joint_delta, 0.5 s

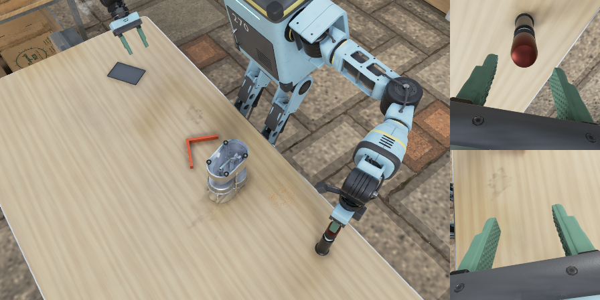R joints 71 69 -57 105 -62 70 -64, 433 -269 258, 0 71 -71, 100 0 0, 60. L joints 81 96 -70 79 93 -86 -92, 318 703 244, 0 0 -100, -97 -25 0, 60. Torso joints 481. Base. Camera 878 887 1327, -33 -44 -83, -80 60 0

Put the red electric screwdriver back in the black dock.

done
